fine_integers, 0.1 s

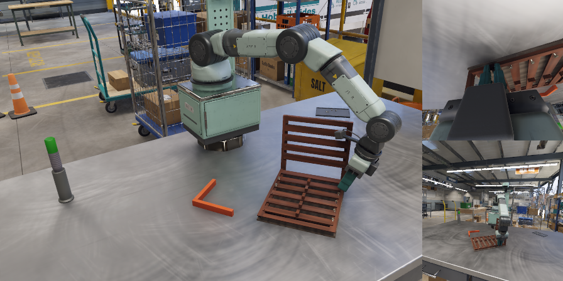R 529 127 34, -31 -17 -93, 47 -88 0, 11. Camera 1164 -625 656, -80 40 -44, 47 88 -6
52896,12707,3363,29160,7278,-5369,1107

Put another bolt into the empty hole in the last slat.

52897,12686,3351,29159,7276,-5366,2115
